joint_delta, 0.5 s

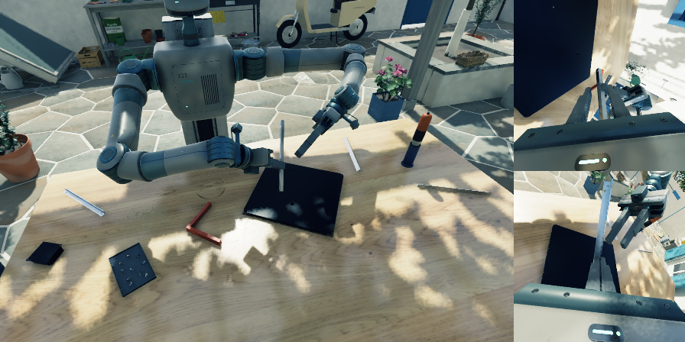R joints 74 9 -70 86 -71 65 -80, 544 215 160, -31 75 -58, 63 62 47, 1. L joints 83 88 -89 124 130 -34 -108, 517 295 180, 41 -78 -47, 67 -9 74, 39. Torso joints 583. Base. Camera 1226 -19 743, -75 17 -64, 24 97 -3

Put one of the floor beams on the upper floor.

R569521419579359435763499 L491552518375643365321500 T495
